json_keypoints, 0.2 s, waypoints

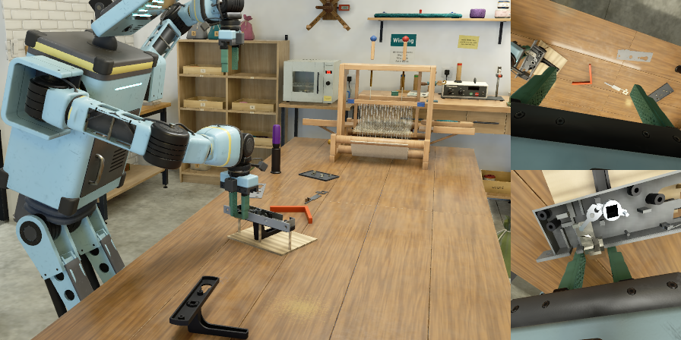R 465 26 93, 1 1 -100, 88 -47 1, 33. L 345 344 494, 0 0 -100, 0 100 0, 110. Base. Camera 894 -1554 637, -23 94 -24, 97 24 1
{"right": {"points": [463.4, 25.3, 213.1, 441.0, 38.5, 92.9, 488.0, 13.4, 93.2]}, "left": {"points": [345.3, 343.8, 614.1, 344.8, 409.0, 494.2, 344.7, 279.0, 494.0]}, "base": [0.0, 0.0, 0.000]}

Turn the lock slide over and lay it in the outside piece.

{"right": {"points": [463.7, 23.1, 226.1, 441.4, 36.3, 105.9, 488.4, 11.1, 106.2]}, "left": {"points": [344.9, 343.8, 614.2, 344.5, 409.0, 494.3, 344.3, 279.0, 494.1]}, "base": [0.1, 0.0, 0.000]}
